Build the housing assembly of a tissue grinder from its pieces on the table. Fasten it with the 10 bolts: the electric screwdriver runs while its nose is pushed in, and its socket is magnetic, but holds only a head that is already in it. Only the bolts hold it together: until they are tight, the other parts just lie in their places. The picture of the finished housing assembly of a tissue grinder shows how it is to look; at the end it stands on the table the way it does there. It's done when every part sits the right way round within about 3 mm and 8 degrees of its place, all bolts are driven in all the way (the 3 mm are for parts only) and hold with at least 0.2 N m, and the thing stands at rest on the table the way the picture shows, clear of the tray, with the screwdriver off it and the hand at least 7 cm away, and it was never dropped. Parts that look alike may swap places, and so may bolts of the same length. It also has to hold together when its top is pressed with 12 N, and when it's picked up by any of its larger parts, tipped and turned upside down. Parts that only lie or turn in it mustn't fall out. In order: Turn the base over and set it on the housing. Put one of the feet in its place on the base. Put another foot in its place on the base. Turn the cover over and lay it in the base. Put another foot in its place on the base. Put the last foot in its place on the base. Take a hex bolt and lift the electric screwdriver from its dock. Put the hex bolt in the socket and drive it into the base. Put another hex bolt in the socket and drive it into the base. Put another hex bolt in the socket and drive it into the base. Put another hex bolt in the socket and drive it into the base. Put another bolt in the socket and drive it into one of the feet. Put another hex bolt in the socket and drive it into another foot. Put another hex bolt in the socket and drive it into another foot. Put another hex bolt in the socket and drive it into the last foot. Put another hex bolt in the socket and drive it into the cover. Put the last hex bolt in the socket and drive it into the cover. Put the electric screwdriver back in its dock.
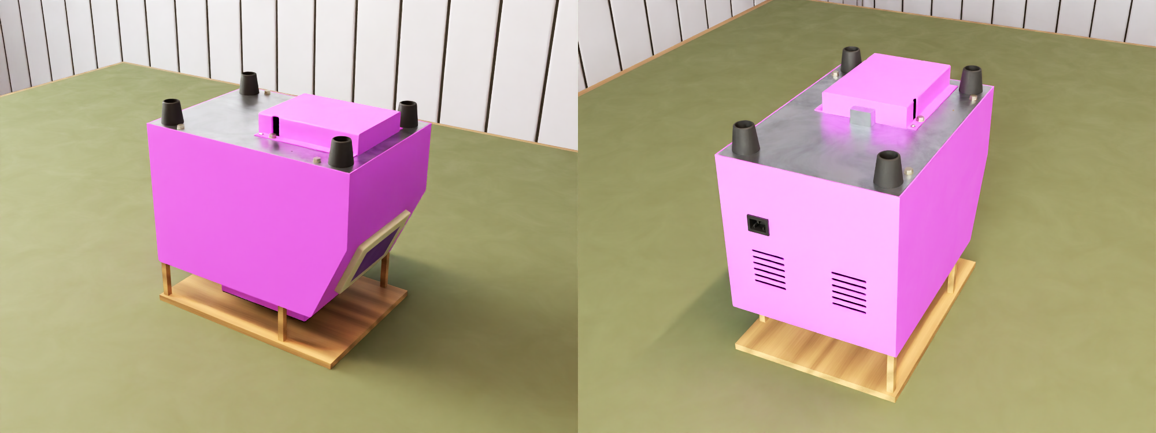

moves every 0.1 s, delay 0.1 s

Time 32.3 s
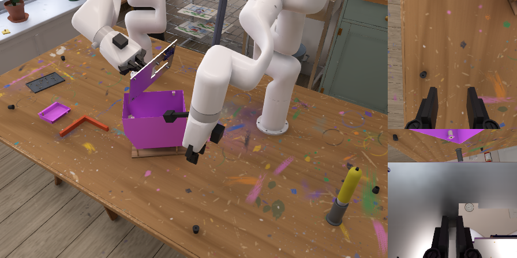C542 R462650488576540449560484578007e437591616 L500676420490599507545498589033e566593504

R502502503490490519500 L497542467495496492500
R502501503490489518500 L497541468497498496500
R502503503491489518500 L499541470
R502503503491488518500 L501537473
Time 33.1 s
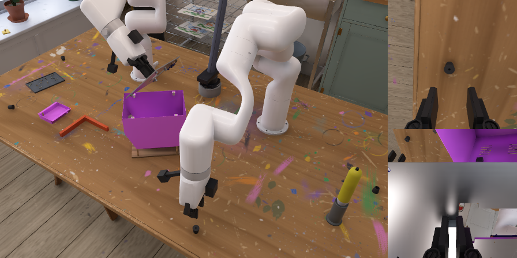C542 R464653490562567459522535591007e439591618 L500706397501600501540499592033e548606484

R502502502493485516500
R503503502494485516500
R502503502494485516500
R502502502494484516500
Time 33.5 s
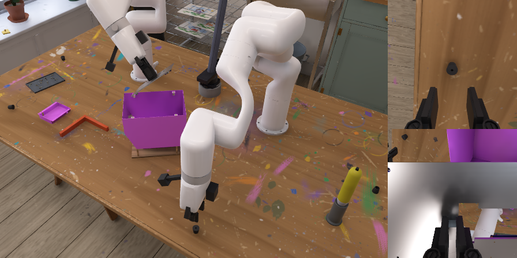C542 R465655491554576465496545589007e439591617 L500706397500600501540499592033e548606483

R503502501495483515500
R502504501496483514500
R502503502496482514500
R502502502497481515500
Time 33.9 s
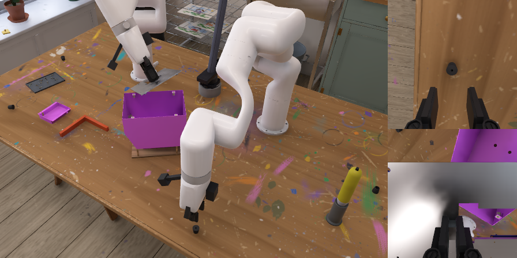C542 R466657491545585471464547581007e440590615 L500706397500600501540499592033e548606483

R502502501497481514500
R501502501498481513500
R502503501499481513500
R502501501499481513500
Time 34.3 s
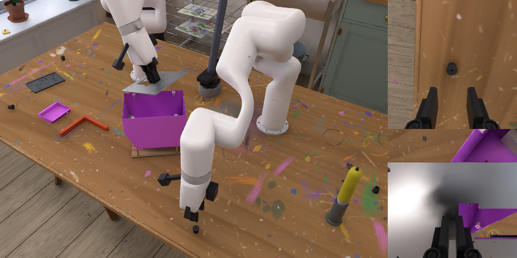C542 R466659492534592479434539564007e440590612 L500706397500600501540499592033e548606483

R502502501500480513500
R501503502500479512500
R501503501501479511500
R500503501502480511500
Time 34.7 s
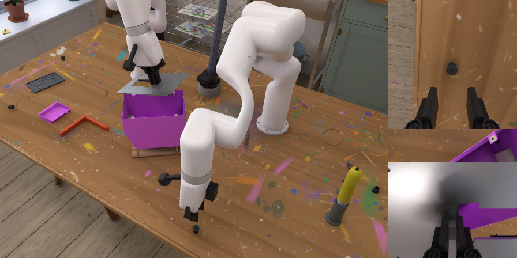C542 R467660493522597487412525541007e441590607 L500706397500600501540499592033e548606483

R500502500502479511500
R501503501503479510500
R501504500504479510500
R501504501504481509500
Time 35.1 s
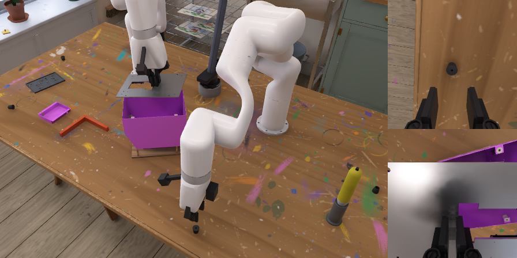C542 R467662493510599495401511513007e442590602 L500706397500600501540499592033e548606483

R501504501503484507500
R499503501502490505500
R500502501502493503500
R501500501501496502500
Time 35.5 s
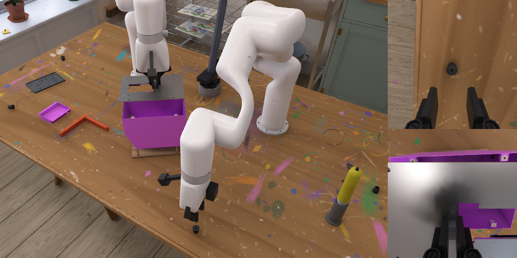C542 R467665493501600500400501493007e443591597 L500706397500600501540499592033e548606483

hold
hold
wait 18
R501501500 L499503500
R501505500 L499507500
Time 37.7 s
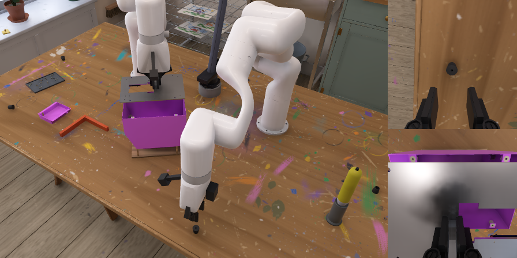C542 R467665493500600501400500490007e443591597 L500706397500600501540499592033e548606483

R500512500 L499515501
R499517499 L500522501e492506498
R500521500501500499500 L501527501
R501521501 L501527501
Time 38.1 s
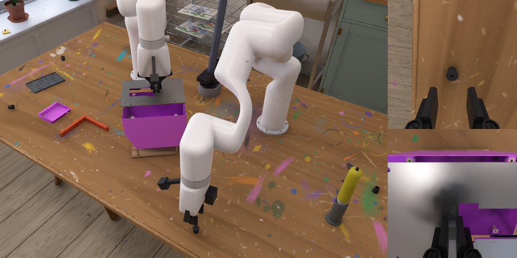C542 R467670493500600501400500490007e443591596 L500712397500600501540499592033e546608482

R500519501 L501523499
R499515501 L500520500
R500510500500500500500 L499514499
R501506500 L500510498
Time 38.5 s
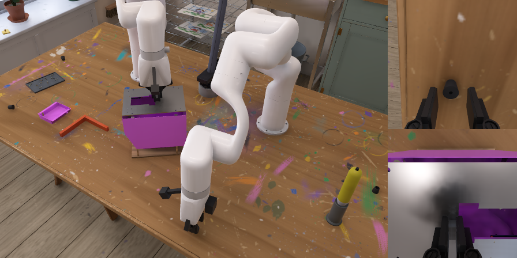C542 R467679493501600501400501490007e443592594 L500723397500600501540499592034e543612479

R501504500 L499506499
R500503499 L500504500499500500466
R500502498
R499501497 L500501501
